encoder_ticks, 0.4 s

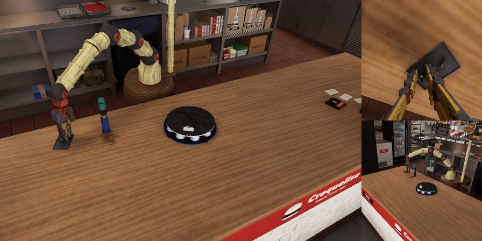R joints 55 44 10 62 -8 64 99, 441 -635 27, -10 -6 -99, 50 -87 0, 20. Torso joints 21. Base. Camera 1682 -622 988, -70 37 -61, 45 89 3
2670,2550,2163,2748,1959,2781,3170,20,21,0,0,2048

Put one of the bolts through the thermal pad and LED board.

2670,2551,2163,2748,1959,2781,3170,0,21,0,0,2048
